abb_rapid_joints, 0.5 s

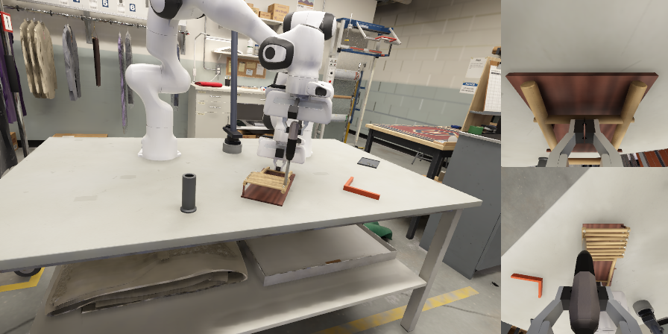R joints 6 23 32 104 -13 58 -100, 578 3 248, -2 0 -100, -61 -79 1, 27. L joints 46 21 -2 161 2 -15 4, 355 92 36, 19 -15 -97, 61 79 0, 2. Camera 1292 -425 406, -87 36 -33, 35 93 10
T_ROB_R: MoveAbsJ [6.4,22.9,31.7,104.1,-12.9,57.8,-99.7], vmax, fine, tool0;
T_ROB_R: g_MoveTo 27.3;
T_ROB_L: MoveAbsJ [45.8,20.5,-2.4,160.6,1.9,-15.3,4.2], vmax, fine, tool0;
T_ROB_L: g_MoveTo 1.7;

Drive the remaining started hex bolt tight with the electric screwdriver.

T_ROB_R: MoveAbsJ [6.1,21.9,32.0,103.7,-12.3,58.7,-99.9], vmax, fine, tool0;
T_ROB_R: g_MoveTo 0.0;
T_ROB_L: MoveAbsJ [45.2,21.8,-2.1,160.2,1.5,-15.8,4.4], vmax, fine, tool0;
T_ROB_L: g_MoveTo 6.0;
